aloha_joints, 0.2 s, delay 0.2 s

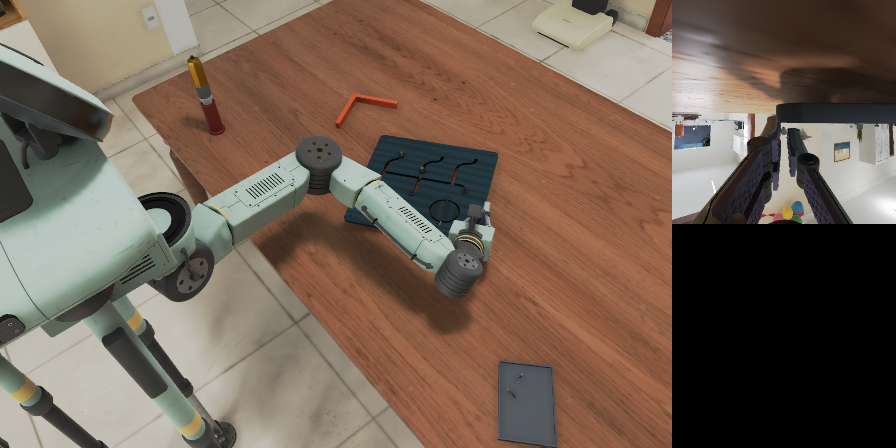R joints -17 83 102 100 -18 -112 69, 835 -153 44, 79 51 -34, -55 84 0, 6. Torso joints 589. Base. Camera 178 -700 1014, 31 57 -76, 80 -58 -11
[-0.293, 1.449, 1.773, 1.752, -0.306, -1.957, 1.212, 0.05, 0.589, 0.000, 0.000, 0.000]

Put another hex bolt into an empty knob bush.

[-0.446, 1.504, 1.584, 1.849, -0.626, -1.897, 1.311, 0.00, 0.590, 0.000, 0.000, 0.000]
